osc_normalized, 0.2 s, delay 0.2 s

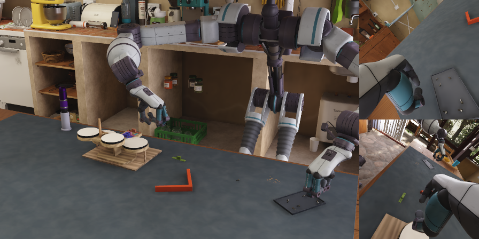R 668 -302 907, 0 -1 -100, 9 100 -1, 12, tips 24 35 133, 26 81 135, 9 54 93. L 781 362 830, 0 0 -100, -91 42 0, 0, tips 24 -44 134, 27 -72 136, 9 -54 93. Base. Camera 2017 472 1547, -84 -41 -37, -44 90 0

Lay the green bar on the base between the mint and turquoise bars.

[-0.026, 0.147, -0.173, 0.003, 0.005, -0.023, 0.80, 0.000, 0.000, 0.000, 0.000, 0.000, 0.000, 0.000, 0.000, 0.000, 0.000, 0.000, 0.000, 0.000, 0.000, 0.000, 1.00, 0.000, 0.000, 0.000, 0.000, 0.000, 0.000, 0.000, 0.000, 0.000, 0.000, 0.000, 0.000]
